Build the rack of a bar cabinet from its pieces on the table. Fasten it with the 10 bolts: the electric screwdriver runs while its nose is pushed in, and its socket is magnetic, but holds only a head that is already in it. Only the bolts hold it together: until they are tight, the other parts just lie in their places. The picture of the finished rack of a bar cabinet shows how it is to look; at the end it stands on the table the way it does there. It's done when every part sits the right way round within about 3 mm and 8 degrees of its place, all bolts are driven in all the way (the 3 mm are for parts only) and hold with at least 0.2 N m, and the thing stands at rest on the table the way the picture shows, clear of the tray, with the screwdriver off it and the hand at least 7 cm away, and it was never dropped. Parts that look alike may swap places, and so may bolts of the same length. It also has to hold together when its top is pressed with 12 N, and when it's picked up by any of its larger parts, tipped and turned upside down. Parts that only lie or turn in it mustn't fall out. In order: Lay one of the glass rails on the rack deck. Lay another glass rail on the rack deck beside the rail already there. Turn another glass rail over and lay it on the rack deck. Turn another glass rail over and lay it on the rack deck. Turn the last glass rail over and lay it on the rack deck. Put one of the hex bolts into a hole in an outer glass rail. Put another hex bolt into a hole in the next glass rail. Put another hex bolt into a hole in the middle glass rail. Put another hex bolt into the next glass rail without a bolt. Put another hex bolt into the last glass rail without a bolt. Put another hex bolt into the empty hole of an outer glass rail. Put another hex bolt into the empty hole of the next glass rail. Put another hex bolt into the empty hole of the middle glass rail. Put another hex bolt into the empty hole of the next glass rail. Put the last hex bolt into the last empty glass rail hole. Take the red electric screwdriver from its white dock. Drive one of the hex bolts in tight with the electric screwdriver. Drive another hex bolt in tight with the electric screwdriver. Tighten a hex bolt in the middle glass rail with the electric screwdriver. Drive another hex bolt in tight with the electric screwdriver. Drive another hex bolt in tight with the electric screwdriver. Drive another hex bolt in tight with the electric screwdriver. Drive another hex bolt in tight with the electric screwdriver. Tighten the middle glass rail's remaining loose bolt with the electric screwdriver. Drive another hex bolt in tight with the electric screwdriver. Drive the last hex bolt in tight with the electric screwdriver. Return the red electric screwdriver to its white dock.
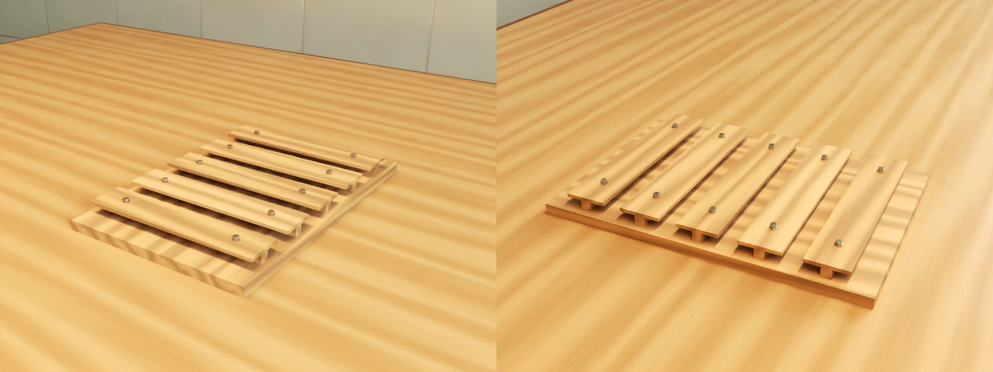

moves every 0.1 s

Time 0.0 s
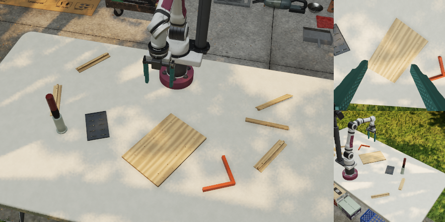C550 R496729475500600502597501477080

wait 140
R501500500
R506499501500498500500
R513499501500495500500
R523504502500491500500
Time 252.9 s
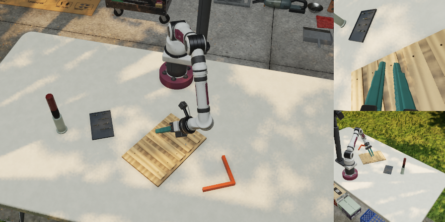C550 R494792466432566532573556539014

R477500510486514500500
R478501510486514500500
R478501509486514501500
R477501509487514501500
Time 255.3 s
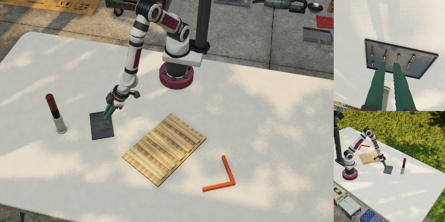C550 R435799491454589497524510403014

R481508507489511501500
R487509504493508501500
R494509502496504501500
R498505500
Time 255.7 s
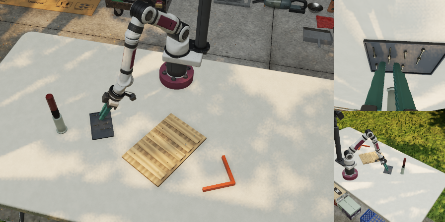C550 R431802493452588493515501401014

hold
R500500499500500500500
R500500500
hold
hold
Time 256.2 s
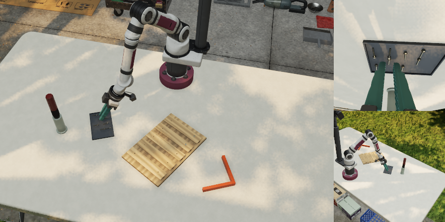C550 R431802492452588493515501401014

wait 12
R499503500500501500500
R499505501500502500500
R500506501
R500505501
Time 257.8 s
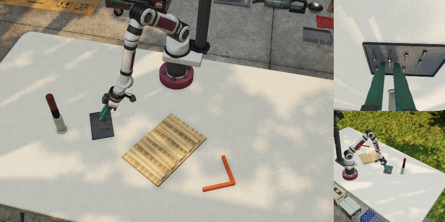C550 R430804493452588494513501401014

R500504500
R500503500
hold
R500501500
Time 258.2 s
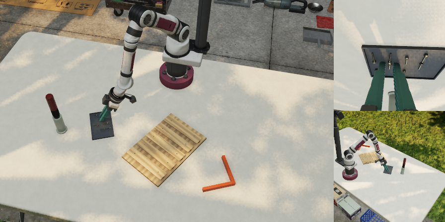C550 R430805493452588494513501401014

hold
hold
R500501500500500500486
hold
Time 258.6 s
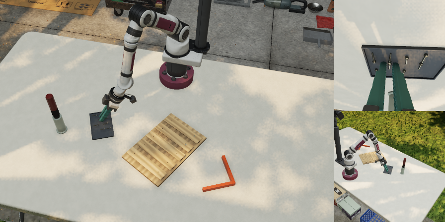C550 R430805493452587494513501401007

hold
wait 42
R500499500
R500496500
R499494500
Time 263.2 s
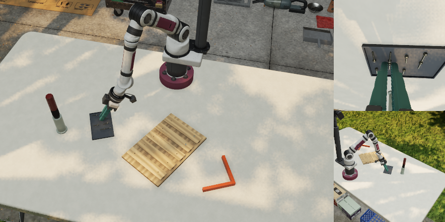C550 R430804493452588494513500401006

R499494500
R500496500
R500498500
hold
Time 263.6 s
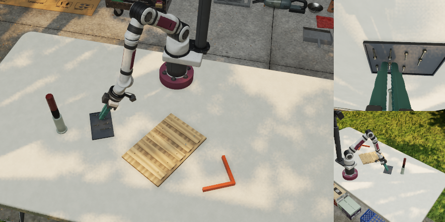C550 R430803493452588494513501401006

hold
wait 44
R501495500
R502489499500501499500
R510485495500502495500
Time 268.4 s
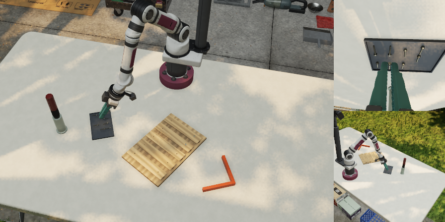C550 R431800492453588495512500401006

R521484489499504489500
R529486483498505485500
R532489480498505483500
R535492479498505482500
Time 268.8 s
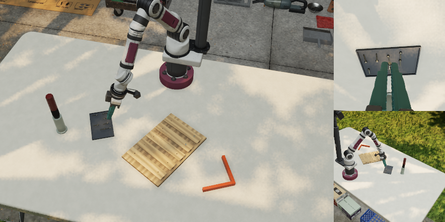C550 R443794486471596496505497400006

R538494478497505481500
R539495477497505480500
R539495478497505480500
R539495478497505480500
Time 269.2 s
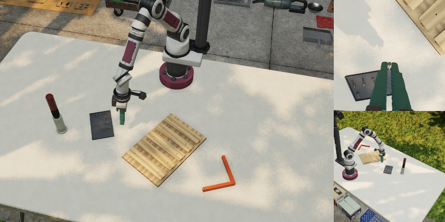C550 R458791476497600493495493400006

R538495478497505480500
R538495478497506479500
R539496478497506479500
R538497478498506480500
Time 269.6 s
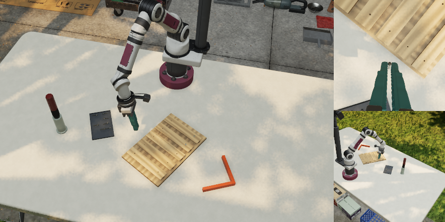C550 R474789467523597489485492401006

R538499479498506480500
R537499479497506480500
R536499479497506480500
R536500479497506480500
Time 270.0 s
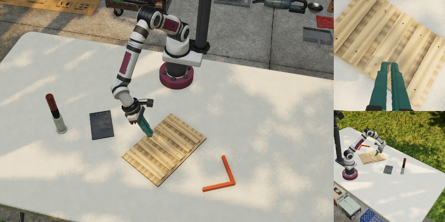C550 R488789458548586483475495403006

R537502480497506480500
R537503480498506481500
R536504480498506481500
R534506480497506481500
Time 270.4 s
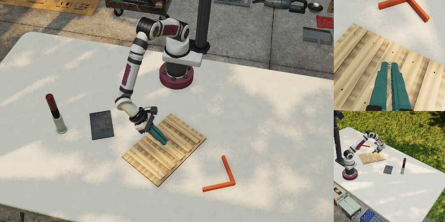C550 R503790450567570476467500406006

R532508482497506482500
R525509486498505486500
R516510492499503491500
R508510496
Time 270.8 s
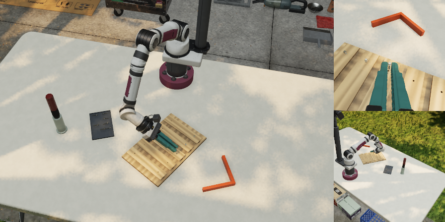C550 R512794445577557471462504407006

R503509499500501498500
R500506500
hold
hold
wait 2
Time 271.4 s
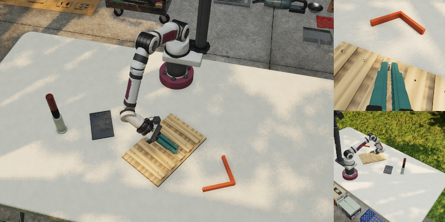C550 R512796444577557471462504408006

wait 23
R501502500
R501504501
hold
R500502501
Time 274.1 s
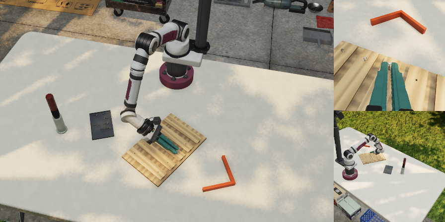C550 R513797445577557471462504408006

R500502500
R500502500
R500502500
R500502500
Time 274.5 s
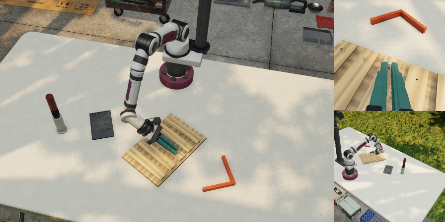C550 R513798445577557471462504408006

R500502500
R500502500
R500502500
R500501500500500500515
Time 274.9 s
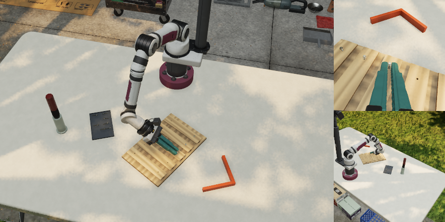C550 R513799445577557471462504408006

R500500500500500500508
R500500500
hold
hold
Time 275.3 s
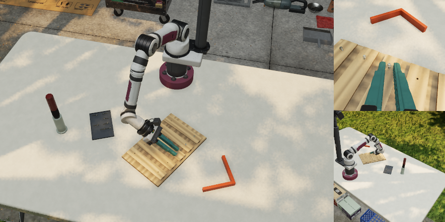C550 R513799445577557471462504408014

hold
hold
hold
hold
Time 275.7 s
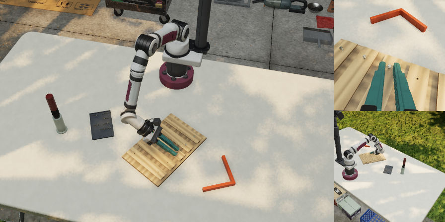C550 R513799445577557471462504408014

hold
hold
hold
hold
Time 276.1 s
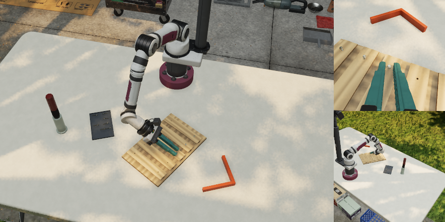C550 R513799445577557471462504408014

hold
hold
hold
hold
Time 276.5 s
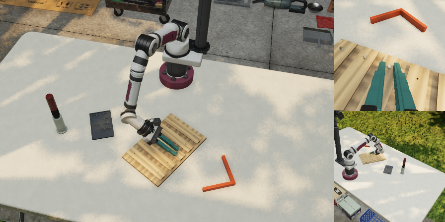C550 R513799445577557471462504408014

hold
hold
hold
hold
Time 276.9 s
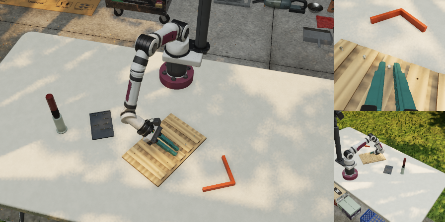C550 R513799445577557471462504408014

hold
hold
hold
hold
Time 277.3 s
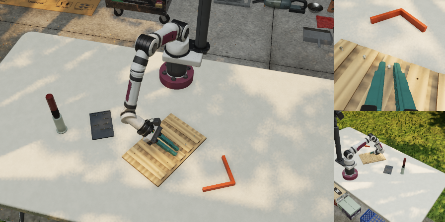C550 R513799445577557471462504408014

hold
hold
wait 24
R500499500
R500493500
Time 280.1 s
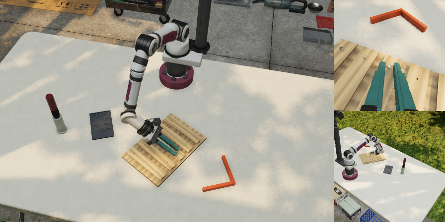C550 R513798445577557471462504408014

R498487500500500501500
R488486506501499506500
R477488514503498511500
R468492520504497515500
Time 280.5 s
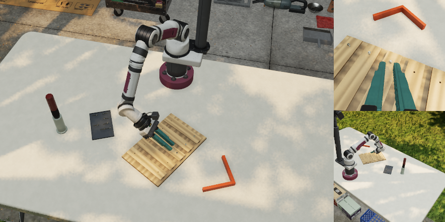C550 R506793448571565473463502407014

R462495523505497518495
R458497525506497519500
R456498525506496519500
R456500525505496520505
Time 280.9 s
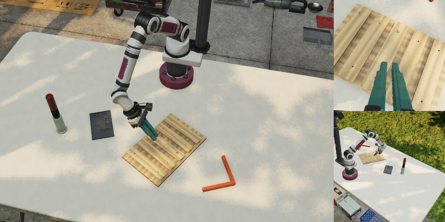C550 R489792459553583481467499406009

R457501525505497520500
R457500525506497520500
R457500525506496520500
R457502525506496520500
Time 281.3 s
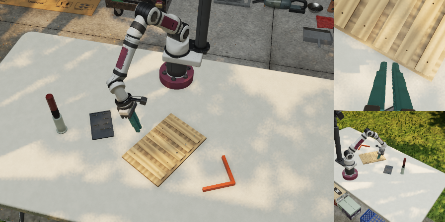C550 R472792469528595489471497404009

R458503525506497520500
R457503525506497520500
R456503526506497521500
R455503526506497521500
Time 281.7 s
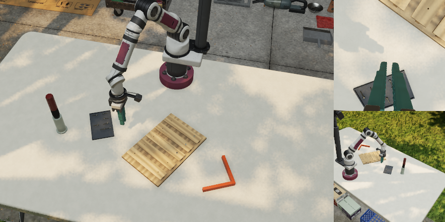C550 R455793480501600497476497403009

R455504525506497520500
R456505525505497520500
R458506525505497520500
R459508525506497520500
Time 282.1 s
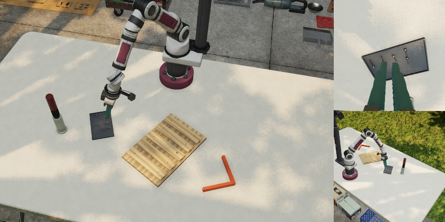C550 R437796491475597503480498402009

R460510524506497519500
R465511519504497517500
R473511514503498514500
R483510508502498509500
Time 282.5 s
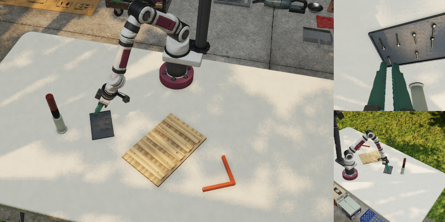C550 R424801498455589507484500401009

R492509504501499505500
hold
R499502500
hold
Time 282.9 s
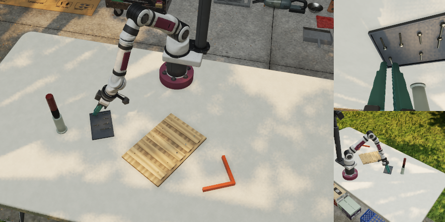C550 R423802499452588507485500401009

R500500500
hold
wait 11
R500502500501498500500
R500504500501496500500
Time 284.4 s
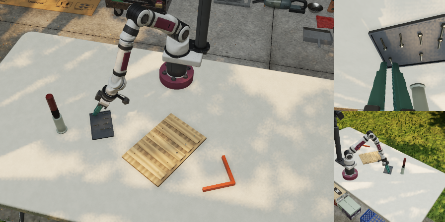C550 R423803499452588507487501401009

R501505499500496500500
R501504499
R501503499
R500502498
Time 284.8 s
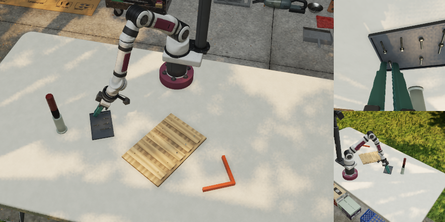C550 R423805498452588506489501401009

R500500498
R500500498
R500500498
R500501498
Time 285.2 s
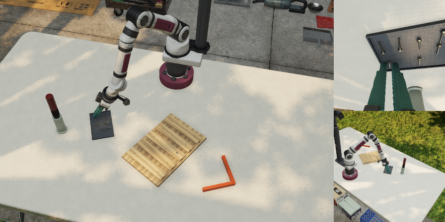C550 R423805497452588506489501401009

R500502498
R500502499
R500501500
hold
hold
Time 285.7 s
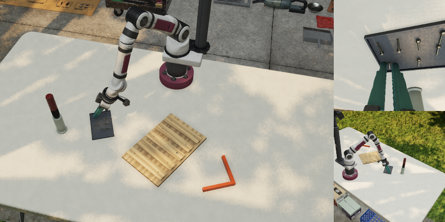C550 R423805497452588506489501401009

R500500500500500500491
hold
hold
hold
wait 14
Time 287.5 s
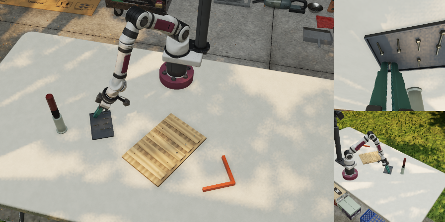C550 R423805497452588506489501401006

R501497500
R502491499
R509486494499501496500
R518485487498502491500
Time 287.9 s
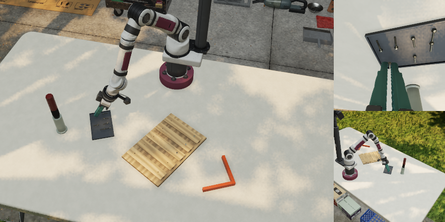C550 R426801495455589505488500401006

R527485480497503487500
R535487475496504483500
R538489472495504481500
R538491471495504480500
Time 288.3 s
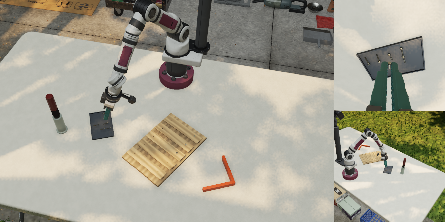C550 R439795485476597502482498402006

R537492470495504480500
R536493470494505480500
R536494471494505480500
R537495472494504480500
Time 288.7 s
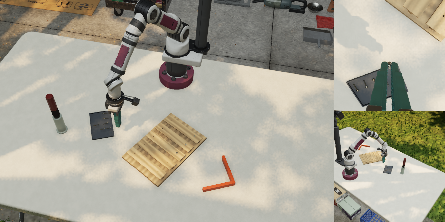C550 R454792473503600496475497403006

R537495471494504480500
R536496470494504480500
R536497471495504480500
R537497472495505481500
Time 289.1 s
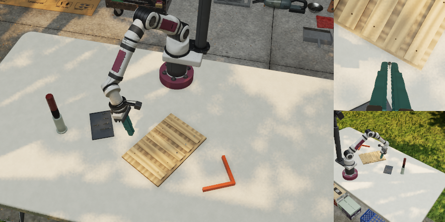C550 R469791461529595488469498405006

R537497472494505481500
R537498471494505480500
R536499472494505480500
R536499473494505480500
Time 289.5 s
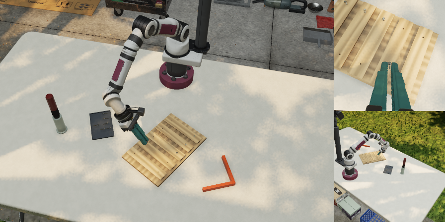C550 R484790450552583479462501408006

R536500473494505481500
R537502472495505481500
R535504473495505482500
R530506476495504483500
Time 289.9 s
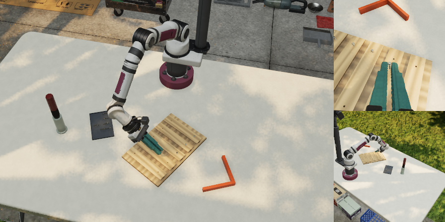C550 R498791439570565471457505410006

R522508483496504487500
R514510490498503492500
R507510494499502496500
R503509497
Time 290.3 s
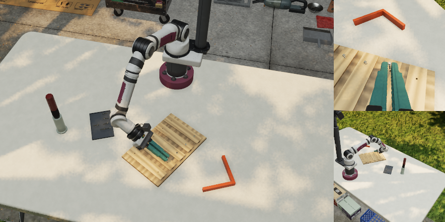C550 R503795434575557467455507411006

R501506500
hold
hold
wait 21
R499501499
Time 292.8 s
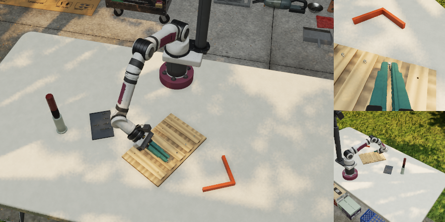C550 R503796435575557466455507411006

R499502499
R499503499
R500503499
R500502500
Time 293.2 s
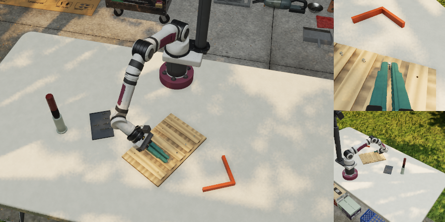C550 R503797434575557467455507411006

R500502500
R500502500
R500502500
R500502501
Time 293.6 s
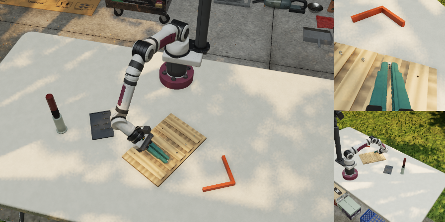C550 R503798434575557466455507411006

R500503500
hold
R500501500500500500515
R500500500499500500508
